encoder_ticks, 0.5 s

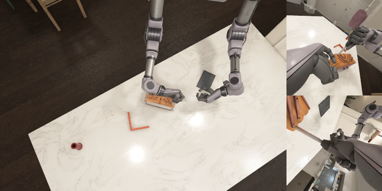R joints 21 -1 55 -103 76 -5, 567 -5 261, 72 64 -27, -68 73 -9, 0, tips 65 96 78, 20 32 76, 5 29 63, -10 28 59, -27 39 71. L joints 6 7 89 65 -78 7, 443 101 202, -37 -82 -44, -93 30 22, 1, tips 16 -35 108, 22 -58 110, 5 -44 74, -11 -40 66, -27 -38 59. Torso joints 630. Base. Camera 864 -172 1358, -28 -5 -96, -16 99 0
2291,2040,2671,870,2918,1986,0,65,96,78,20,32,76,5,29,63,-10,28,59,-27,39,71,2112,2122,3065,2789,1164,2129,1,16,-35,108,22,-58,110,5,-44,74,-11,-40,66,-27,-38,59,630,0,0,2048

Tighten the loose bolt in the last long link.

2290,2041,2699,866,2929,2006,0,65,95,80,20,33,71,5,31,59,-10,29,56,-27,40,69,2112,2122,3064,2789,1165,2129,1,16,-36,108,22,-58,110,5,-44,74,-11,-40,65,-27,-38,58,630,0,0,2048
